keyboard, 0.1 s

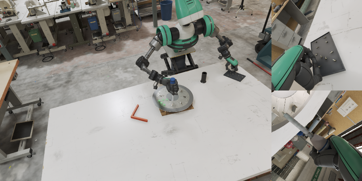R 158 865 920, 18 7 -98, 97 14 19, 0, tips 36 64 103, 20 36 70, 5 35 70, -9 31 66, -21 29 64. L 704 1052 1337, 1 100 -1, -80 1 59, 3, tips 17 -34 106, 18 -60 108, 7 -44 74, -10 -40 66, -21 -39 59. Base. Camera 1064, -8 66 75, 99 13 0

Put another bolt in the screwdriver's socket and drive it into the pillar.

R> a1 f2 L> d1 w1 q1 x1
